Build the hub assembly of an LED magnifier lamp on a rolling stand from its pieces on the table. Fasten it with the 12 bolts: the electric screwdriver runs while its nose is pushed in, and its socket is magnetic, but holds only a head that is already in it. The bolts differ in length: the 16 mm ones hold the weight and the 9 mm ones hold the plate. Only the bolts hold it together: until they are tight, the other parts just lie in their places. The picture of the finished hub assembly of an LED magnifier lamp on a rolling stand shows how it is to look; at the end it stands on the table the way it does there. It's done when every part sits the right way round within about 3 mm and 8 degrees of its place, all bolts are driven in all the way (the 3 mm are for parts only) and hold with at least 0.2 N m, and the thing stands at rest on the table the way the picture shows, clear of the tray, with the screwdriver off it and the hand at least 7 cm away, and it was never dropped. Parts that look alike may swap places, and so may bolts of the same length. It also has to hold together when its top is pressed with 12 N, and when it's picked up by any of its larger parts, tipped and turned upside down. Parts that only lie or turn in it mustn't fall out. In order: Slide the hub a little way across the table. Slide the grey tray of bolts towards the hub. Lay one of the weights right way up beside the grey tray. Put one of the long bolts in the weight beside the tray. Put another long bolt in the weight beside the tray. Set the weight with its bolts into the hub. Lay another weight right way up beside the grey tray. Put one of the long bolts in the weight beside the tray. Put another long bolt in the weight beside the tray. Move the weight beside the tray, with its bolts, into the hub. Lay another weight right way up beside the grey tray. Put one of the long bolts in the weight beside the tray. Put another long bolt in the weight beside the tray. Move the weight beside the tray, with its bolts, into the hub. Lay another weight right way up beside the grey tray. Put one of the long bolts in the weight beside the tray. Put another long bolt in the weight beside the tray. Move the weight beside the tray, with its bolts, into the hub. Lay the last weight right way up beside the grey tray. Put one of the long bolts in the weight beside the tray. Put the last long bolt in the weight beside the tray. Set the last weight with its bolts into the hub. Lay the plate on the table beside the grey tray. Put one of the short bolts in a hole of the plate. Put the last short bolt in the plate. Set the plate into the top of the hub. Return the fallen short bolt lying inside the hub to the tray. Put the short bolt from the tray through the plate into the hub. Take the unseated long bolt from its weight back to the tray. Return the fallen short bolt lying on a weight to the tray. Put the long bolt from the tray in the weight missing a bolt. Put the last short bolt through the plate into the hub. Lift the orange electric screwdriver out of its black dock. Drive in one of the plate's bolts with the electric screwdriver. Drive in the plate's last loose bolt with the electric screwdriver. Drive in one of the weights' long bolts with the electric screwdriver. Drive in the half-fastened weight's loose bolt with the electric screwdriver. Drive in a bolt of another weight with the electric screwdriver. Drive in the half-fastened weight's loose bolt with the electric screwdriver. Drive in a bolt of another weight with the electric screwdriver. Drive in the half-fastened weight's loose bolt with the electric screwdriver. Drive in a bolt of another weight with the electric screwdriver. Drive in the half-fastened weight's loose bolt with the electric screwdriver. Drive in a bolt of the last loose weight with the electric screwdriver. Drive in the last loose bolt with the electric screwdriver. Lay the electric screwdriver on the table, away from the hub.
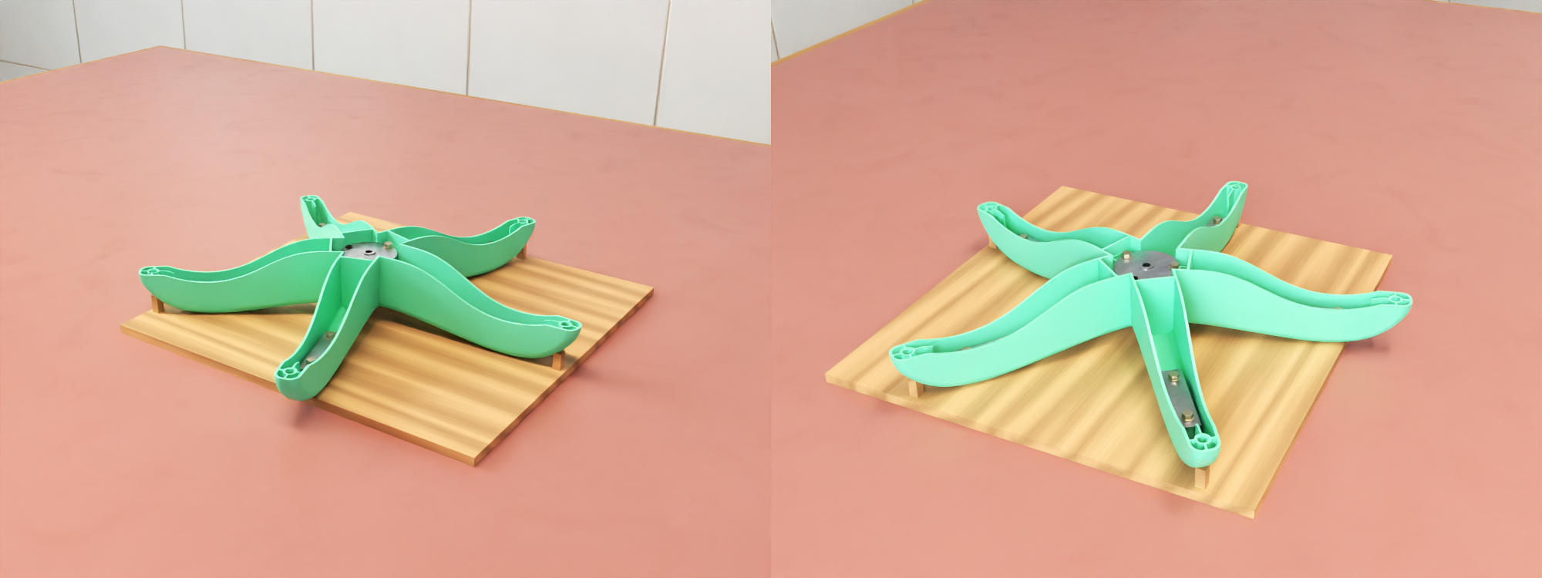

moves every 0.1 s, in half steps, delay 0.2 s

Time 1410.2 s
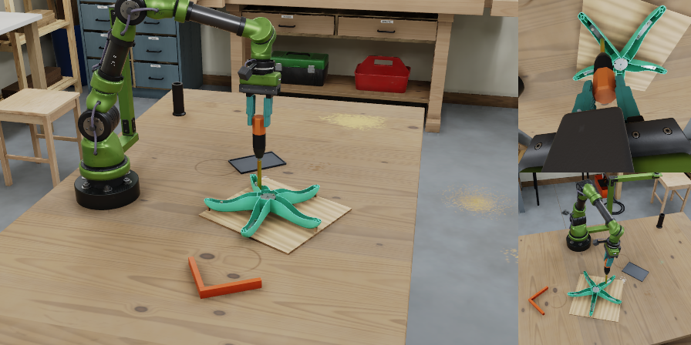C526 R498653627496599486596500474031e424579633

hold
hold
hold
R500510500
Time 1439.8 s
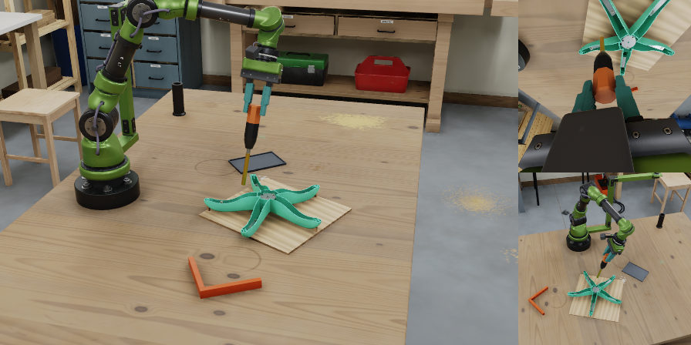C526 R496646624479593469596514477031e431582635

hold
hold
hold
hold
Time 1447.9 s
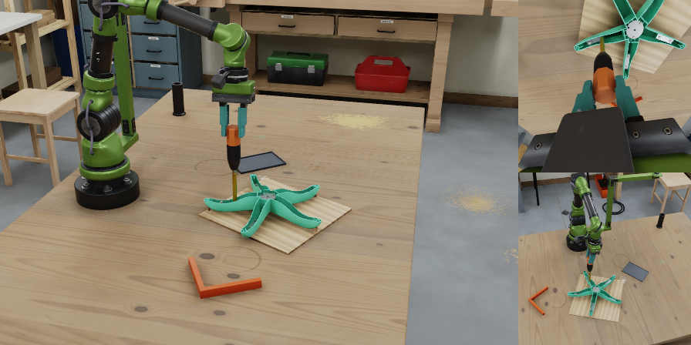C526 R483652608497599484598500480031e411575632

hold
hold
R498510499
hold
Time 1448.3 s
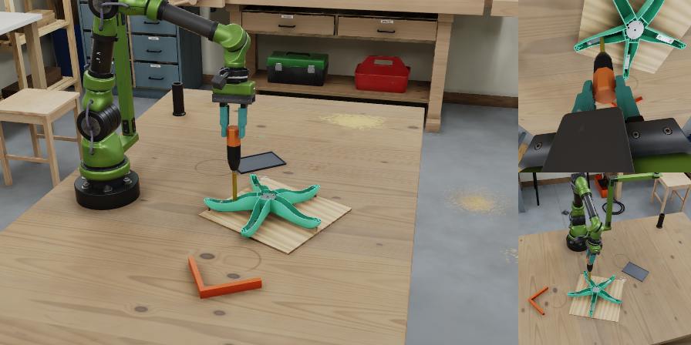C526 R483653608497599484598500480031e411575632

hold
hold
hold
hold
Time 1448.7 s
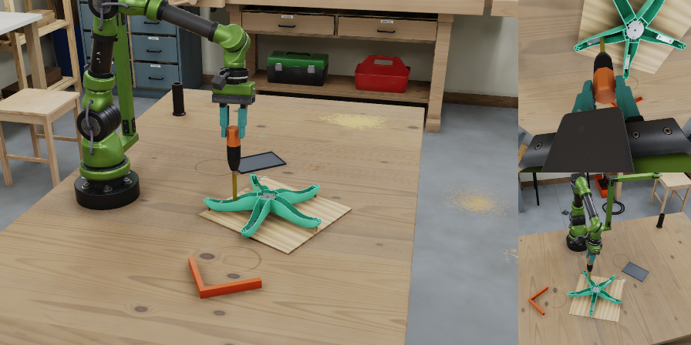C526 R483653608497599484598500480031e411575632

R500510500
hold
hold
hold
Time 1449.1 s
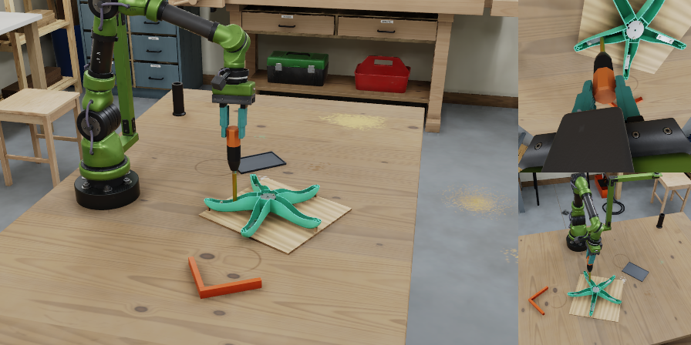C526 R483653608497599484598500480031e411575632

hold
hold
hold
hold
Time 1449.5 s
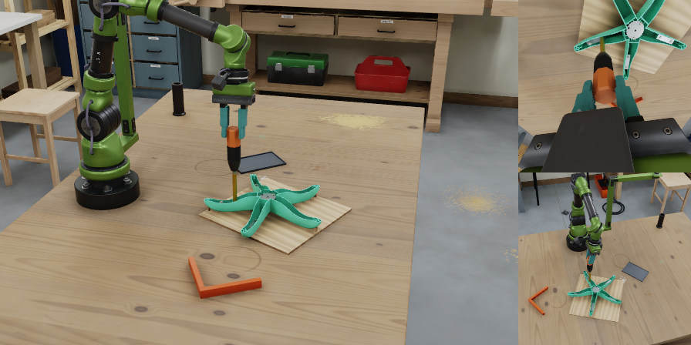C526 R483653608497599484598500480031e411575632

R498510499
hold
hold
hold
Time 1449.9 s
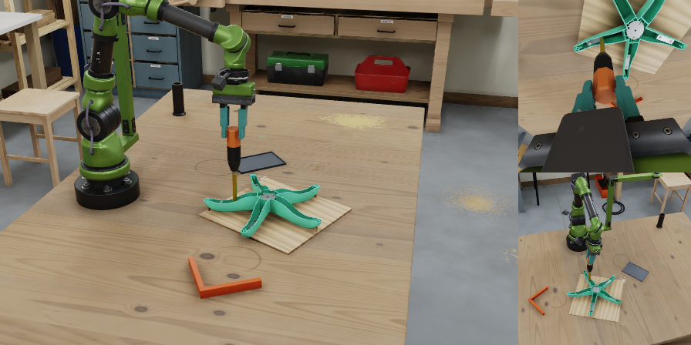C526 R483653608497599484598500480031e411575632

hold
hold
R500510500
hold
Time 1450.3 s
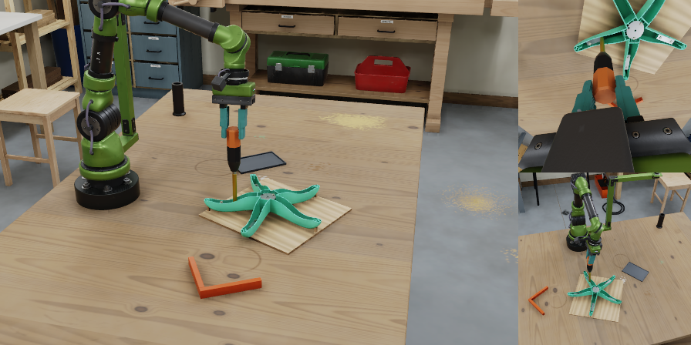C526 R483653608497599484598500480031e411575632

hold
hold
hold
R497510501
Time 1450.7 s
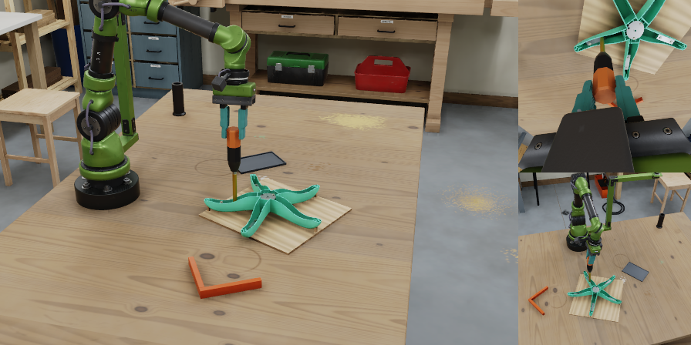C526 R483654608496599484598500480031e411576632

hold
hold
R500510500
hold
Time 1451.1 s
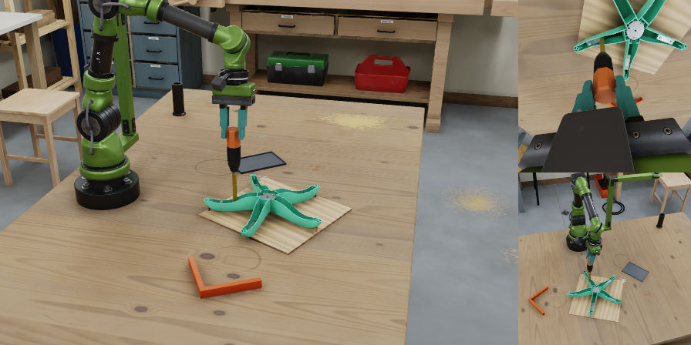C526 R483654608497599484598500480031e411575632

hold
R498510499
hold
hold
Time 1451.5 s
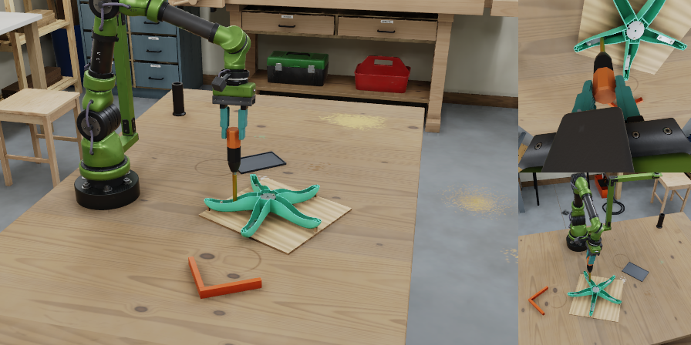C526 R483654608497599484598500480031e411576632

hold
hold
R500510500
hold
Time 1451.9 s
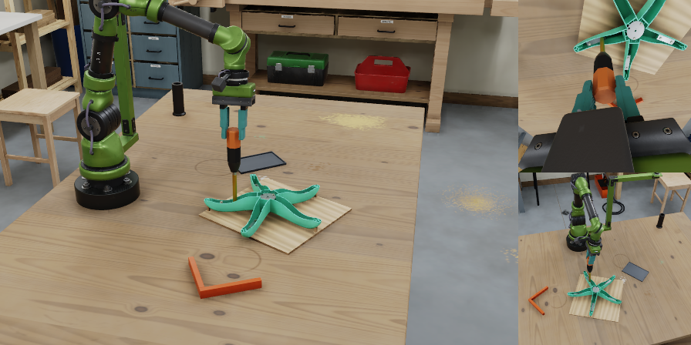C526 R483654608497599484598500480031e411576632

hold
R497510501
hold
hold
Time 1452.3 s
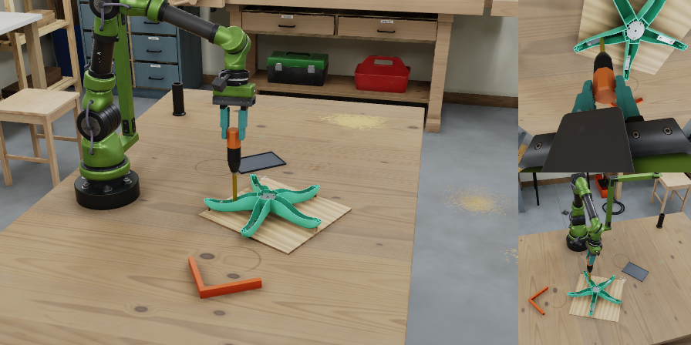C526 R483654608496599484598500480031e411576632

R500510500
hold
hold
R498512499
